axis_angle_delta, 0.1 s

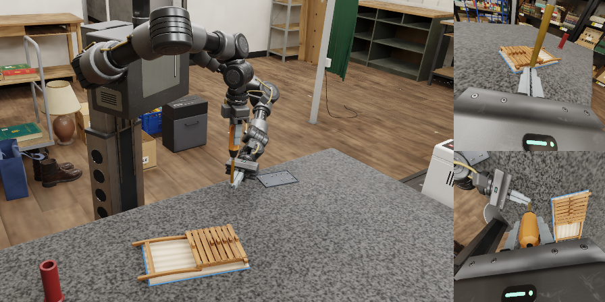R 490 -91 278, 0 0 -100, 73 -68 0, 31. L 489 -79 102, 17 -97 -16, -99 -17 0, 2. Base. Camera 1045 -1163 829, -43 79 -44, 87 50 5

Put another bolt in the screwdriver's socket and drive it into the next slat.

right position: 0.2 0.1 0.0; rotation: -0.61 0.40 -0.68 0.1; gripper: 0.0
left position: 0.0 0.0 0.1; rotation: -0.86 -0.50 0.06 0.1; gripper: 0.3
base: 0.0 0.0 0.0
